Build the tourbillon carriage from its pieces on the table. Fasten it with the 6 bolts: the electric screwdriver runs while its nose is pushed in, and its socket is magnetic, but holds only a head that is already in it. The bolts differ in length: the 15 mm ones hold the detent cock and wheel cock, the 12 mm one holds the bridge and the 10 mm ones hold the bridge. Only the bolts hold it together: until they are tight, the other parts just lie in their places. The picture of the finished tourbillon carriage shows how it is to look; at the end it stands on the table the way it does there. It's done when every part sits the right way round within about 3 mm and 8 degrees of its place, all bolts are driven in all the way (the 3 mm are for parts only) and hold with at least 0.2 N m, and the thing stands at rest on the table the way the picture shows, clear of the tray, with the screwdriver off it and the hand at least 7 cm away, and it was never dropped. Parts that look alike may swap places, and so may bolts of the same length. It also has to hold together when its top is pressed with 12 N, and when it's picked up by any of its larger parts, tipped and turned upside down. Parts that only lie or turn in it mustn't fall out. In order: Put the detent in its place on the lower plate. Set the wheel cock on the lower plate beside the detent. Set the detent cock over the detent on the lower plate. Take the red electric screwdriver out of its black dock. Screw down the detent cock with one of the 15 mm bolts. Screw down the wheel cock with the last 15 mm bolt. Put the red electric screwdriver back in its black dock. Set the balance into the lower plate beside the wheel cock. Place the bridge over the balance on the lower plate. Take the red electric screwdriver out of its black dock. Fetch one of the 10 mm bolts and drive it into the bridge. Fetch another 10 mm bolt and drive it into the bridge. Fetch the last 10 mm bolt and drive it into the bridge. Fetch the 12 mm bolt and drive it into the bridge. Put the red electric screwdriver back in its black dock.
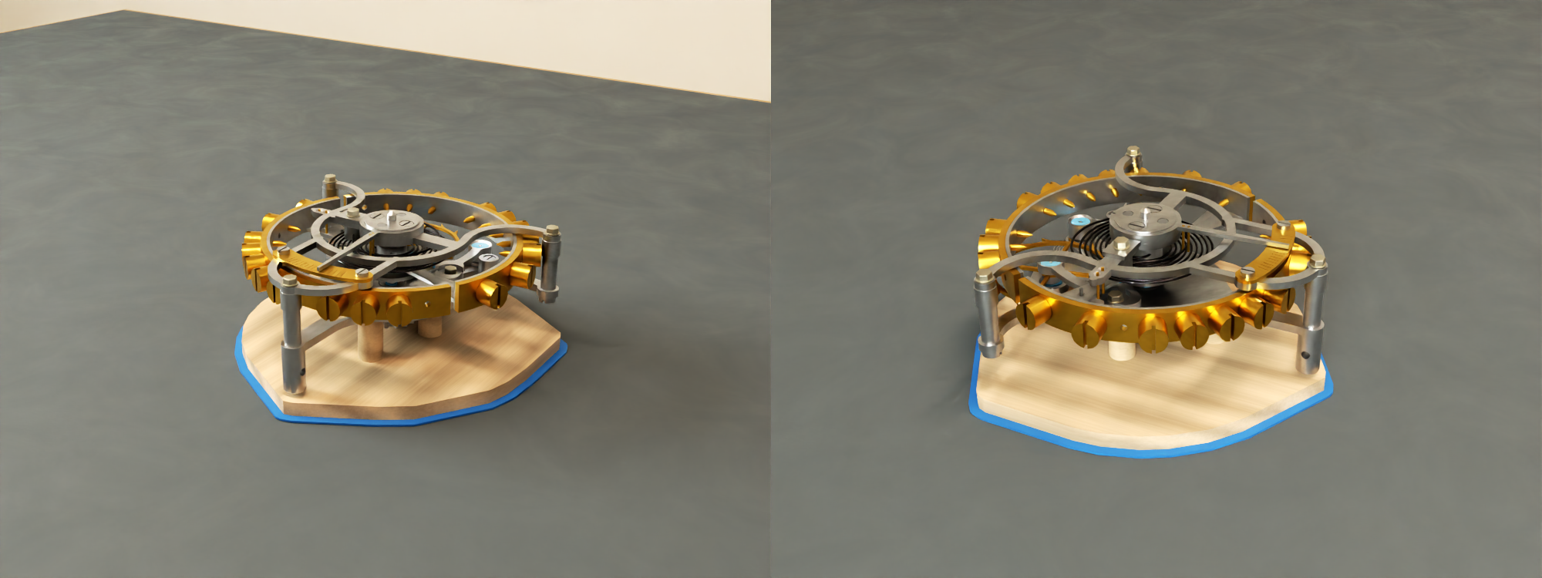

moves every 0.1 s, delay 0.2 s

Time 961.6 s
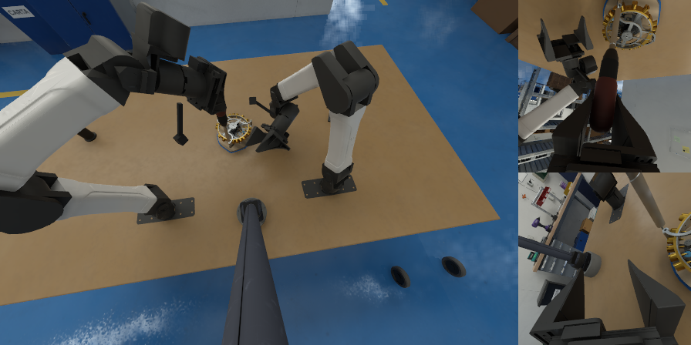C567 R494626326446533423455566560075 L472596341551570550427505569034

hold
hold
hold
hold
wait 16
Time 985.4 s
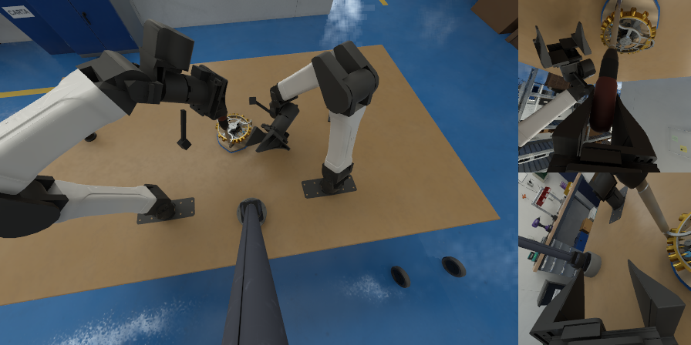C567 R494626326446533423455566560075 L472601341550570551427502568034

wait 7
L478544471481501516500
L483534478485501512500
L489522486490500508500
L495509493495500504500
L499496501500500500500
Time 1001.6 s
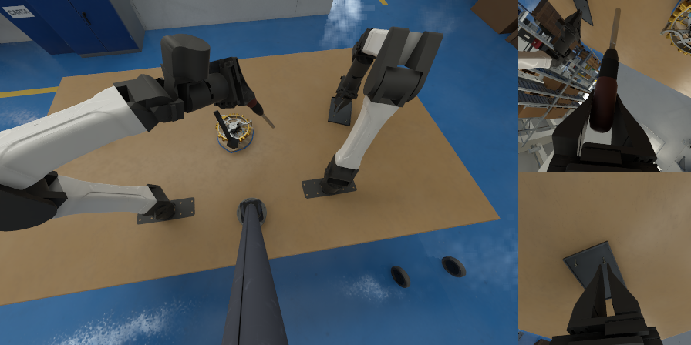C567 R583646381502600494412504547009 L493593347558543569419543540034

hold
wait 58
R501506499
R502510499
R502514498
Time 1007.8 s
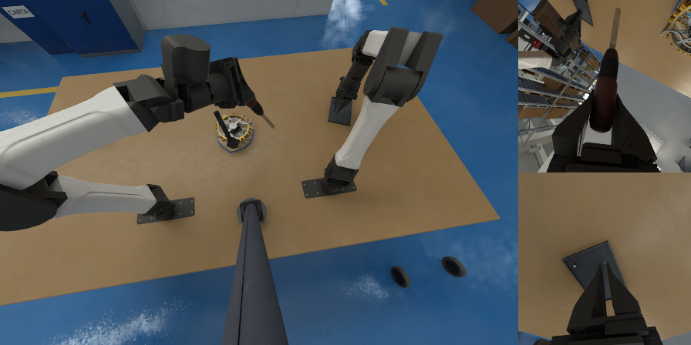C567 R583646381502600494412504547009 L493593347558543569419543540034

R502516498498499500500
R502517498
R502515499
R502512499
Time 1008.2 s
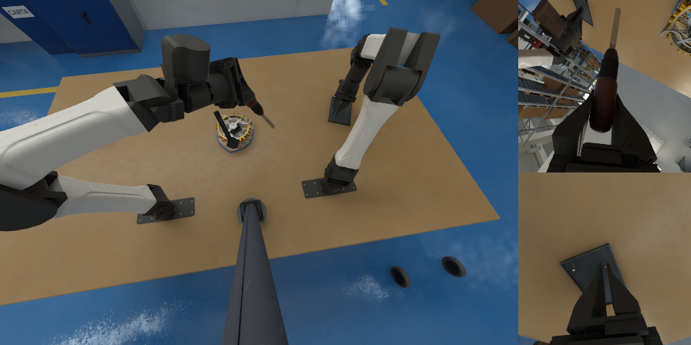C567 R583650381502600493411505546009 L493593347558543569419543540034

R501509500
R501506500500500499500
hold
R502505499500500499491
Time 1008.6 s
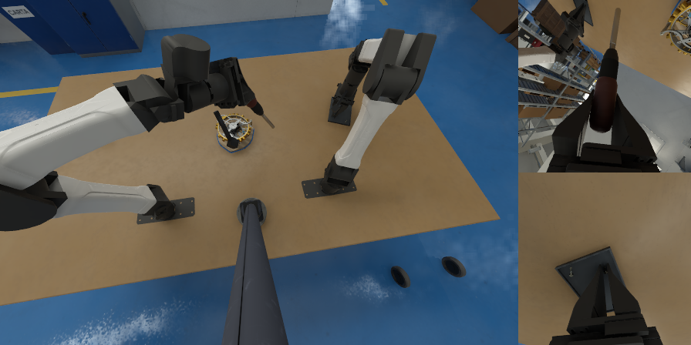C567 R583653381502600493411505546009 L493593347558543569419543540034

hold
R502505498
hold
hold
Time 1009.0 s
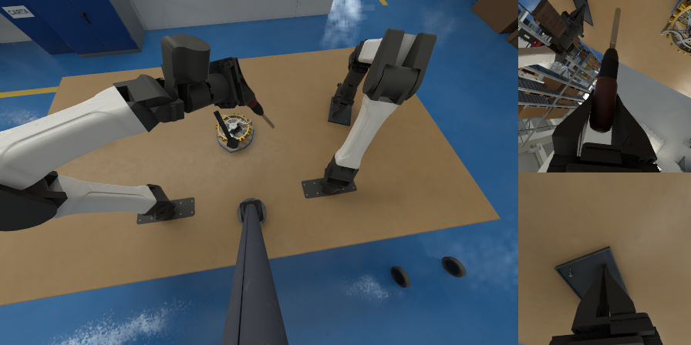C567 R583653381502600493411505546002 L493593347558543569419543540034

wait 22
R501501499
R501498499499501499500
R501494499499507499500
R500490501500513498500
R500490502501522497500
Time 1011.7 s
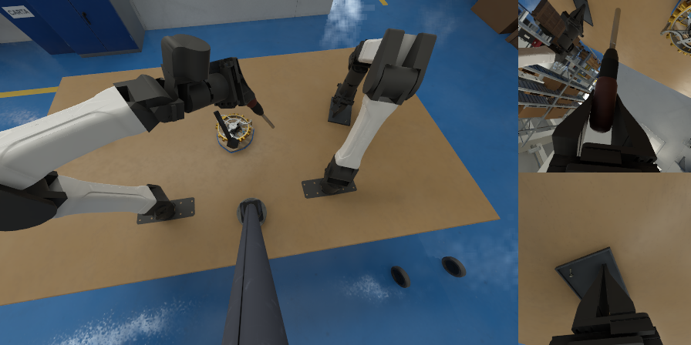C567 R583653380501600492412505548001 L493593347558543569419543540034

R500493502502530497500
R501496502502536497500
R501498500501538497500
R502500500501540497500
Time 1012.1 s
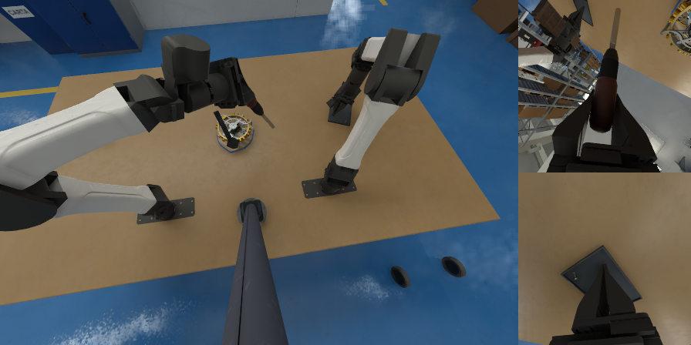C567 R582651381502600493432506573001 L493593347558543569419543540034

R503501501501539497500
R504501501501537497500
R504502502501533497500
R504505502501524498500
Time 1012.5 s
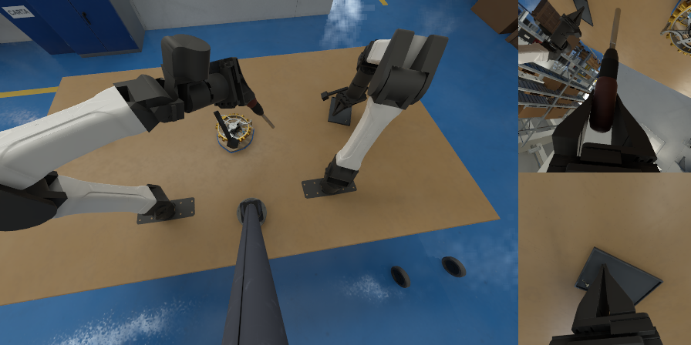C567 R583651381502600493472507596001 L493593347558543569419543540034

R503508502501515499500
R502508501501508499500
R501506500
R502504500
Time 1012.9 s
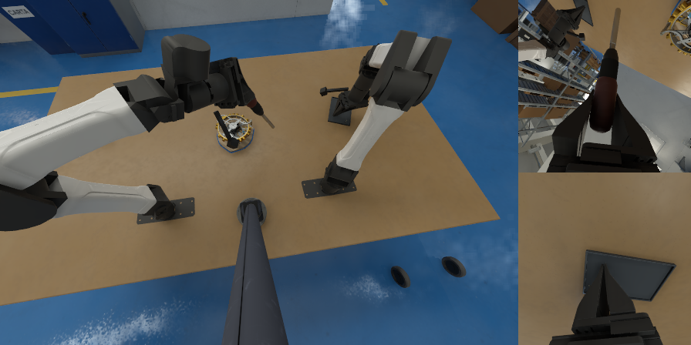C567 R584654382502600493494507600001 L493593347558543569419543540034

R501502500500501500514
R501502500500501500509
hold
hold
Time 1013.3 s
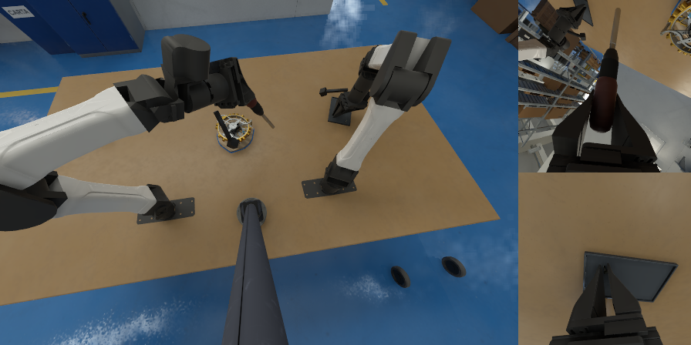C567 R584654382501600493495507600012 L493593347558543569419543540034

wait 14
R501499499500500500500
R501496499500499500500
R500491498500495500500
R499487497500490500500
R498485495501482501500
R497487492501474501500
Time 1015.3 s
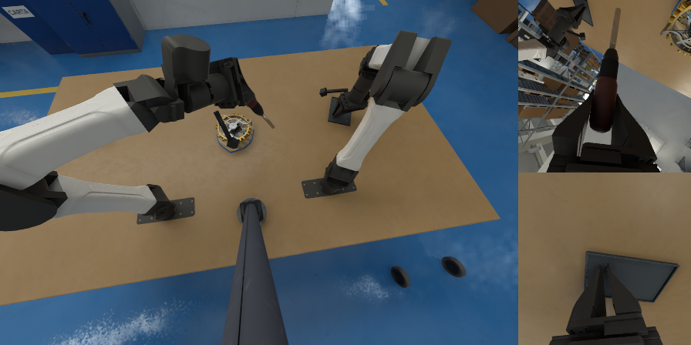C567 R583653381501600492491508599010 L493593347558543569419543540034

R496490490501467502500
R496493489500463502500
R497495489500461502500
R498495489500460502500
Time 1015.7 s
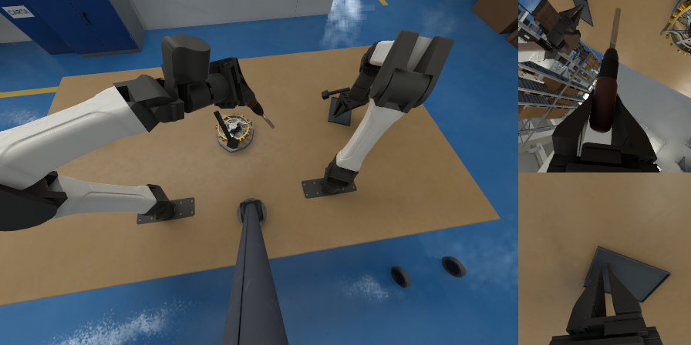C567 R582649378502600493461507592010 L493593347558543569419543540034

R500496489500460502500
R501497489499460502500
R503498490499461502500
R504497492499460503500
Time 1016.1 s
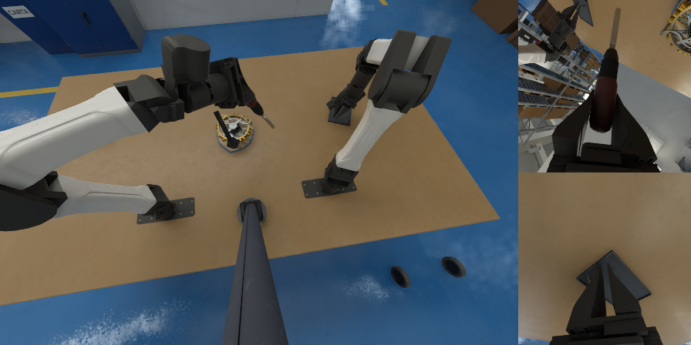C567 R582648374502600494423505564010 L493593347558543569419543540034

R504497493499460502500
R504497495499460502500
R504497497499460502500
R505497499499461502500
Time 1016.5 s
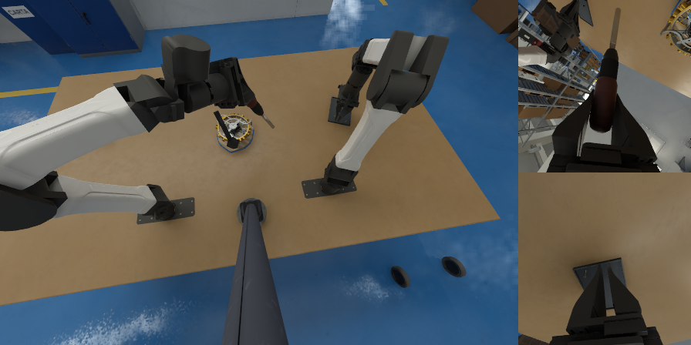C567 R583648372502600494402504521010 L493593347558543569419543540034

R505497500499461503500
R505497502499461503500
R504498504499460502500
R503498505499460502500
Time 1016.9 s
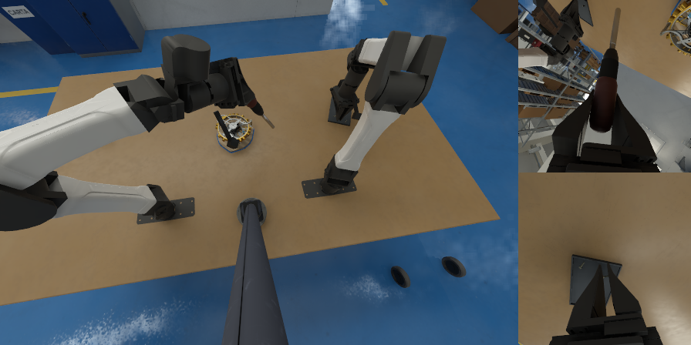C567 R585647372502600493403500475010 L493593347558543569419543540034

R501498506499460503500
R502498508499461503500
R501498509499461502500
R499499509499461502500
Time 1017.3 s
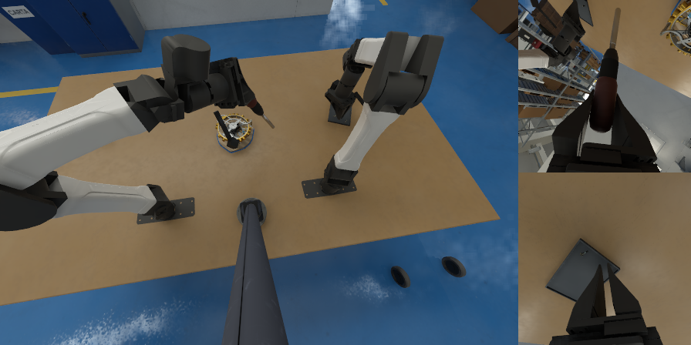C567 R586646374502600493426497433010 L493593347558543569419543540034

R496499510499460503500
R495499510499460503500
R495500510499464502500
R495500509499469502500
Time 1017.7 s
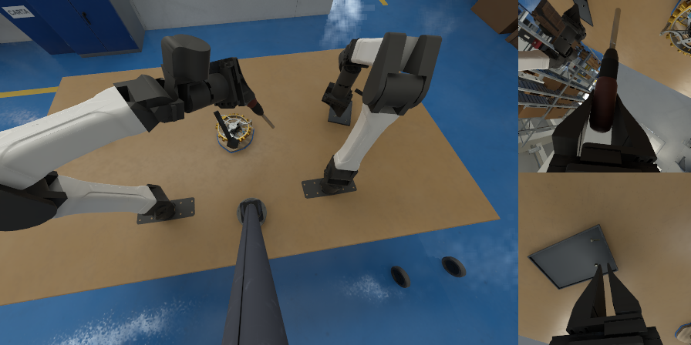C567 R586646377502600494465495407010 L493593347558543569419543540034

R495501507499477501500
R497501504500485501500
R498501501500491500500
hold
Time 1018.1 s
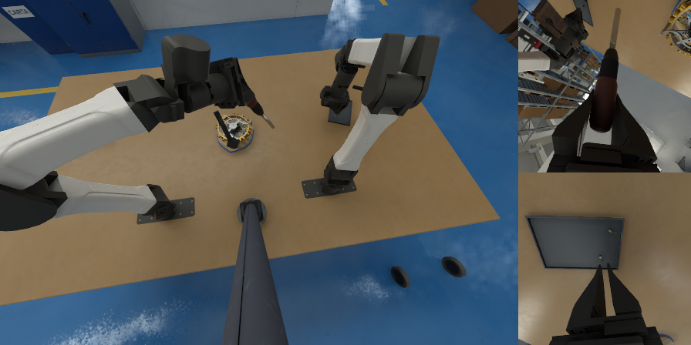C567 R584647380503600493499493400010 L493593347558543569419543540034

hold
hold
hold
hold
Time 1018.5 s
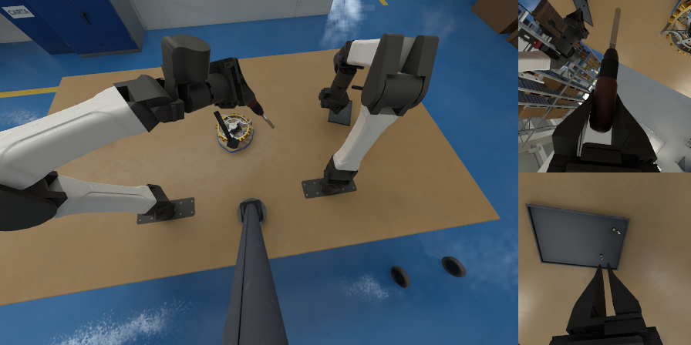C567 R584647380503600493504493400010 L493593347558543569419543540034

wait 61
R499502501
R499507501500499500500
R499512501500498500500
R499516502
R499517502
R499515502
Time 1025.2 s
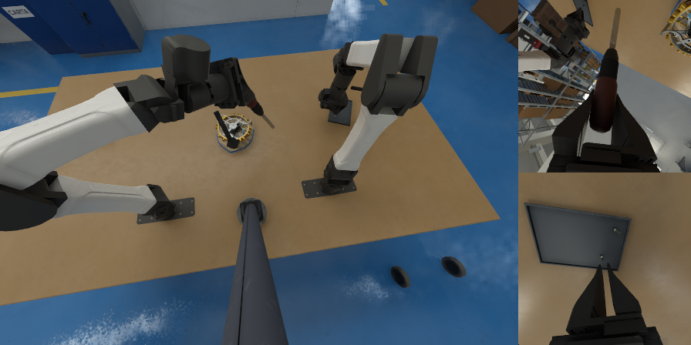C567 R584649381503600493505493400010 L493593347558543569419543540034

R500512501
R500509500
hold
R500504499500499501490
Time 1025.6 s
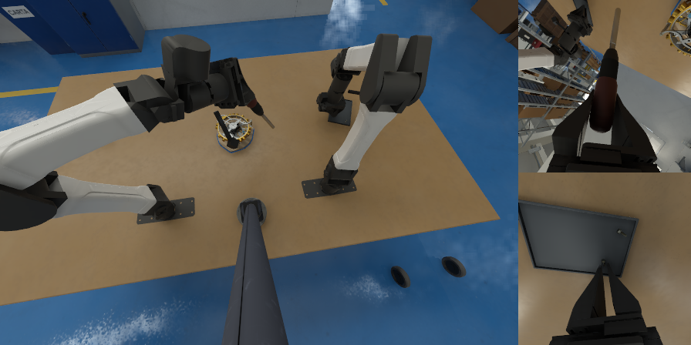C567 R584654382503600493505493400010 L493593347558543569419543540034

hold
hold
hold
hold
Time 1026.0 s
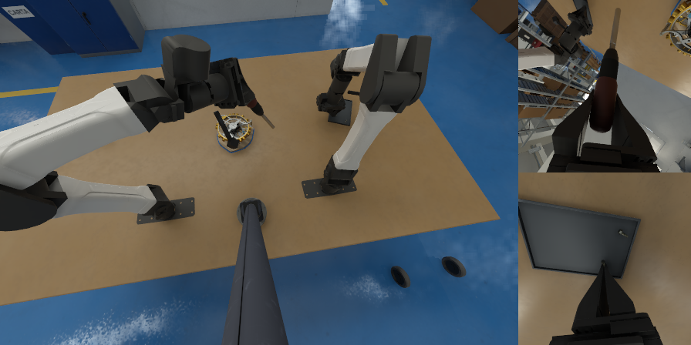C567 R584654382503600494505494400001 L493593347558543569419543540034

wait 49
R499500499
R498496499
R498488498499501501500
R496480497499504501500
R492477494500511502500
R486479489499518504500
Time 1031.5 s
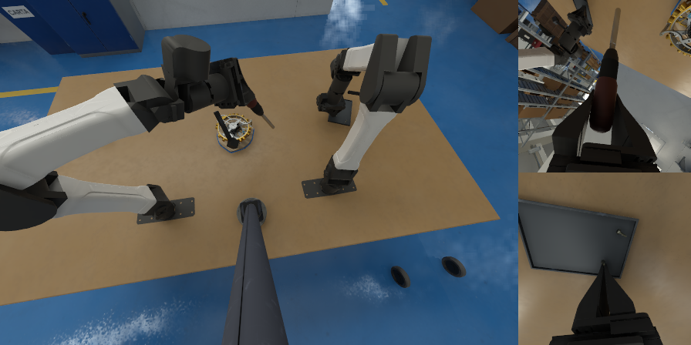C567 R583652381502600492505492400001 L493593347558543569419543540034

R479486482498527506500
R473491478496533507500
R469493476494537507500
R467493475493538507500
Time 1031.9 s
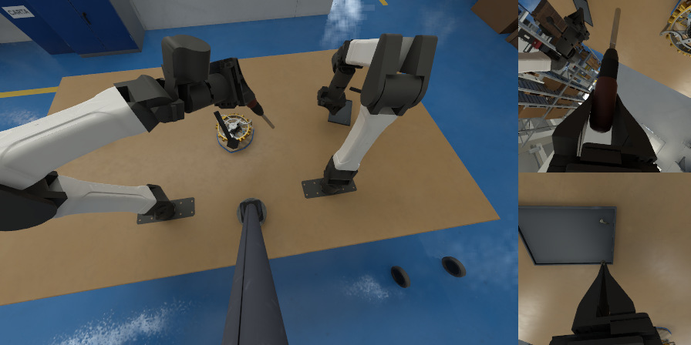C567 R579647376495599490482489402001 L493593347558543569419543540034

R466493475491539506500
R466493475490538506500
R465493474488538505500
R464493474486538505500
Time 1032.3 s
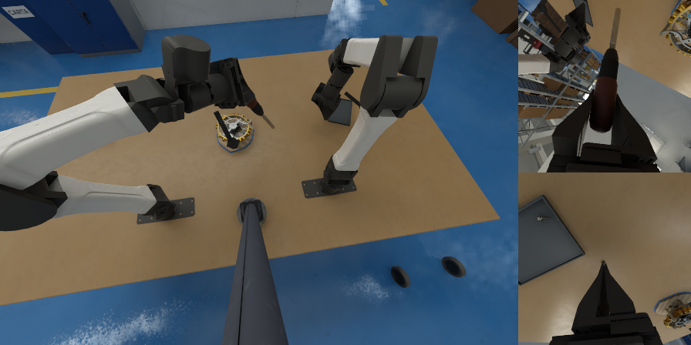C567 R567645368482597486442478421001 L493593347558543569419543540034

R463493474484537504500
R464493476483537504500
R464492478482536503500
R464491481482536503500
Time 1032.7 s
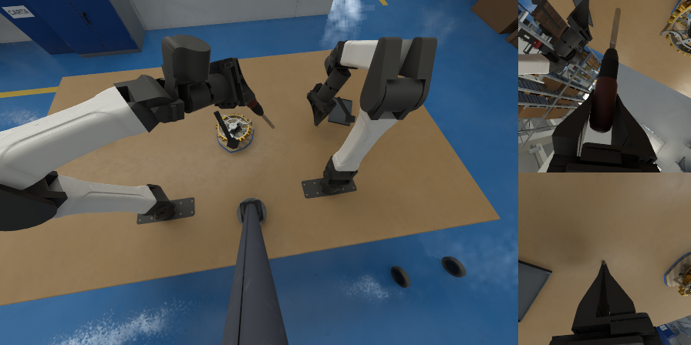C567 R555643359469593481416464459001 L493593347558543569419543540034

R464490483481535502500
R466489485479535502500
R467489488478534502500
R468490490477533501500
